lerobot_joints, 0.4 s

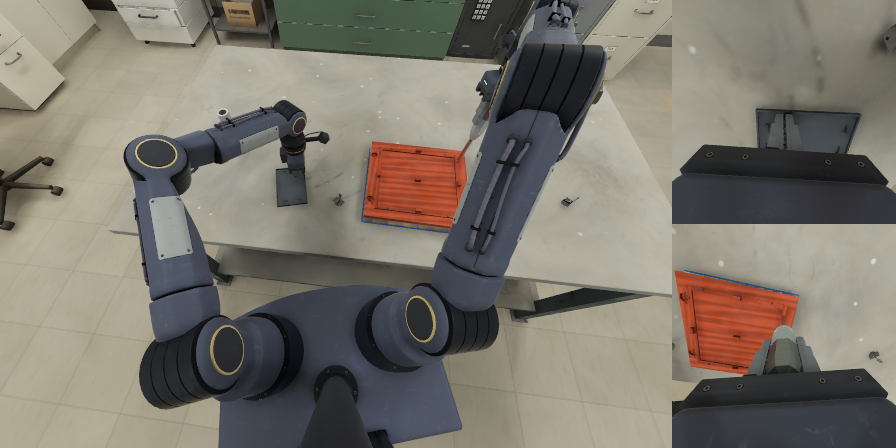R joints 3 40 -45 56 11 81 -36, 524 -488 213, 0 0 -100, -2 -100 0, 34. L joints 5 75 47 67 -69 75 -42, 576 23 15, 0 0 -100, -100 6 0, 2. Torso joints 455. Base. Camera 36 -11 689, 45 -7 -89, -16 -99 0
{"right_j1.pos": 2.7, "right_j2.pos": 39.7, "right_j3.pos": -44.6, "right_j4.pos": 55.7, "right_j5.pos": 10.9, "right_j6.pos": 80.9, "right_j7.pos": -36.5, "right_grip.pos": 31, "left_j1.pos": 5.3, "left_j2.pos": 74.9, "left_j3.pos": 47.3, "left_j4.pos": 66.7, "left_j5.pos": -69.3, "left_j6.pos": 75.0, "left_j7.pos": -42.0, "left_grip.pos": 2, "t1.pos": 455.3, "forward.pos": 0.0, "left.pos": 0.0, "turn_left.pos": 0.0}

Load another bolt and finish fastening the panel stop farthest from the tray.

{"right_j1.pos": 2.7, "right_j2.pos": 39.6, "right_j3.pos": -44.5, "right_j4.pos": 56.1, "right_j5.pos": 10.9, "right_j6.pos": 80.7, "right_j7.pos": -36.6, "right_grip.pos": 1, "left_j1.pos": 5.3, "left_j2.pos": 75.0, "left_j3.pos": 47.2, "left_j4.pos": 66.8, "left_j5.pos": -69.4, "left_j6.pos": 74.9, "left_j7.pos": -41.9, "left_grip.pos": 0, "t1.pos": 455.3, "forward.pos": -0.1, "left.pos": 0.0, "turn_left.pos": 0.0}
